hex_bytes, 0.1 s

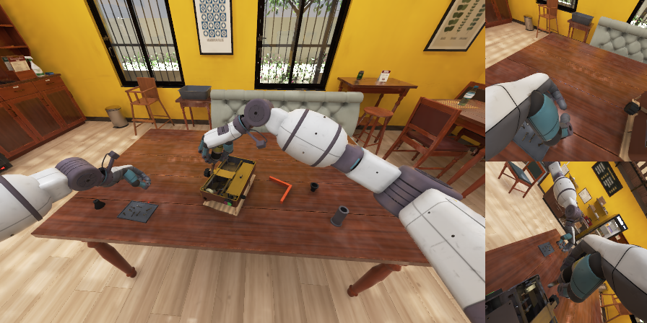R -111 377 507, -25 93 28, -96 -20 -20, 24, tips 21 30 153, 33 75 154, 9 74 154. L -413 522 507, 60 78 16, 53 -23 -82, 2, tips 24 -42 133, 27 -75 136, 8 -55 93. Base. Head 0 38. Camera 661, 0 62 79, 100 0 0

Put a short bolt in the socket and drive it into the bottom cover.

8387957E9862842885EB88008008008008008008008008007967F57FA8817D2756FBD800800800800800800800800800800800800800800
